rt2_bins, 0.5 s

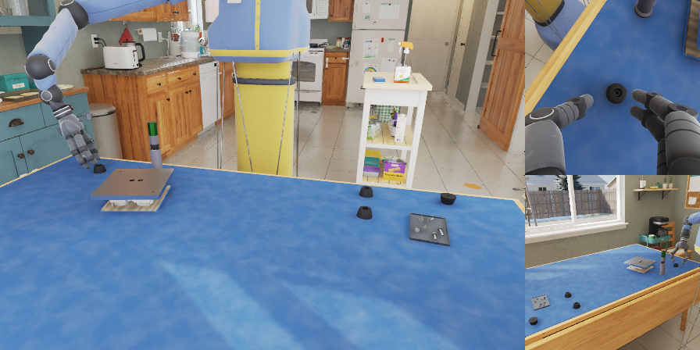R 677 -464 50, -10 39 -91, 90 42 8, 64, tips 0 -44 177, 15 42 178, -15 42 178. Base. Camera 1787 512 522, -89 -25 -38, -26 96 0

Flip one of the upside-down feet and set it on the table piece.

0 128 130 134 66 113 125 147 128 128 128 128 128 128 128 128 128 128 128 128
